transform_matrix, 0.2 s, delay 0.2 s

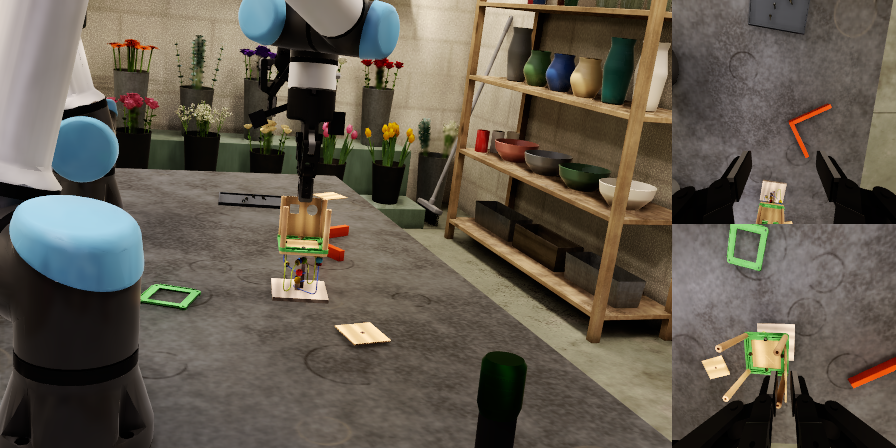R 395 20 164, -2 -14 -99, 17 97 -14, 14. L 430 281 251, 0 1 -100, 100 -1 0, 69. Camera 67 -1169 439, 30 92 -26, 95 -28 10
right matrix: -0.985 0.174 -0.017 0.395 0.174 0.975 -0.140 0.020 -0.008 -0.141 -0.990 0.164; gripper: 0.014
left matrix: 0.005 1.000 0.002 0.430 1.000 -0.005 0.006 0.281 0.006 0.002 -1.000 0.251; gripper: 0.069

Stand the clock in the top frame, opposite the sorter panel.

right matrix: -0.997 -0.068 -0.019 0.402 -0.066 0.992 -0.110 -0.007 0.026 -0.108 -0.994 0.211; gripper: 0.025
